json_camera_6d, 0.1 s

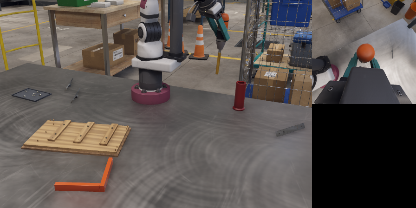R 234 -244 1141, 47 59 65, 54 40 -75, 34. Camera 1318, -1 -91 -41
{"arm": {"position": [0.234, -0.244, 1.141], "rotation": [0.700, -0.702, 0.131, 0.536, 0.395, -0.746], "gripper": 0.034}}

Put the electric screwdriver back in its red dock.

{"arm": {"position": [0.283, -0.256, 1.160], "rotation": [0.622, -0.758, 0.197, 0.633, 0.338, -0.697], "gripper": 0.000}}
